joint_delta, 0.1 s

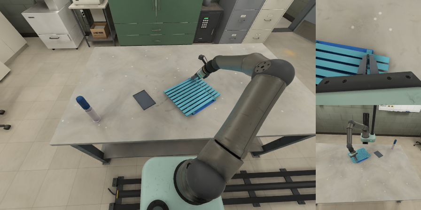R joints 44 56 38 81 0 37 -71, 693 -129 43, 37 40 -84, 74 -67 1, 6. Torso joints 430. Base. Camera 4 149 671, 57 -1 -82, -2 -100 0

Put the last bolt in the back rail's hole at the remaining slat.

R495504496496498500502494
